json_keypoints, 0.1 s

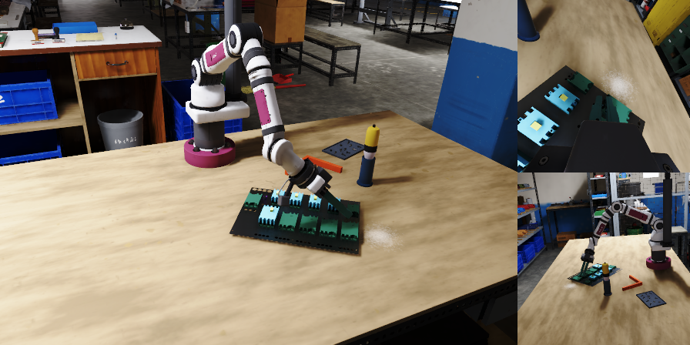R 511 190 45, 30 67 -68, 95 -17 25, 6. Camera 1222 -380 621, -80 37 -47, 41 91 2
{"arm": {"points": [475.1, 109.8, 126.4, 498.4, 192.2, 41.3, 523.2, 187.9, 47.9]}}

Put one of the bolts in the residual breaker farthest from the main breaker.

{"arm": {"points": [475.0, 109.9, 119.4, 501.2, 191.7, 35.1, 520.3, 188.4, 40.1]}}
